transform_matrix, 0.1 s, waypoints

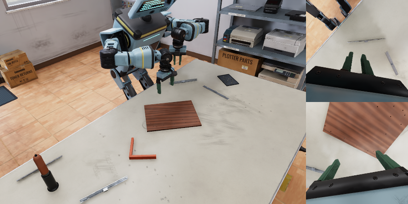R 506 -241 131, -1 0 -100, 0 -100 0, 110. L 413 -8 178, -7 6 -100, 83 56 -2, 25. Base. Camera 1254 -1104 851, -57 57 -59, 73 68 -5
right matrix: 1.000 0.000 -0.005 0.506 0.000 -1.000 0.000 -0.241 -0.005 0.000 -1.000 0.131; gripper: 0.110
left matrix: -0.560 0.826 -0.065 0.413 0.824 0.564 0.055 -0.008 0.082 -0.023 -0.996 0.178; gripper: 0.025
base: 0.000 0.000 0.000

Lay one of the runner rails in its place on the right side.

right matrix: 1.000 -0.002 -0.002 0.506 -0.002 -1.000 0.007 -0.241 -0.003 -0.007 -1.000 0.132
left matrix: -0.399 0.914 -0.071 0.409 0.913 0.403 0.058 -0.007 0.082 -0.042 -0.996 0.158
